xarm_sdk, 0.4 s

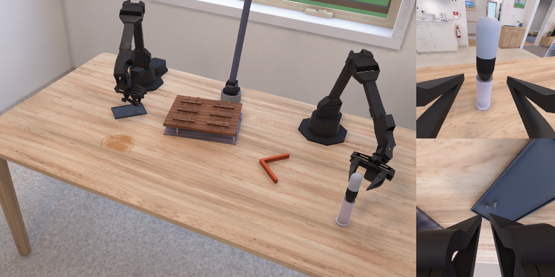R 326 -330 53, -37 11 -92, -5 -99 -9, 11. L 525 666 141, 92 -27 -29, -28 -96 0, 62. Camera 1721 614 1085, -74 -31 -59, -42 91 4
right.set_servo_cartesian([326.0, -329.9, 52.5, -174.2, 21.9, -1.0])
right.set_gripper_position(144)
left.set_servo_cartesian([525.3, 666.4, 141.3, 179.7, -73.1, -16.1])
left.set_gripper_position(803)

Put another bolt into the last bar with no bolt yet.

right.set_servo_cartesian([327.3, -343.3, 34.5, -179.7, 22.9, -7.4])
left.set_servo_cartesian([525.3, 666.4, 141.5, 179.8, -73.1, -16.3])
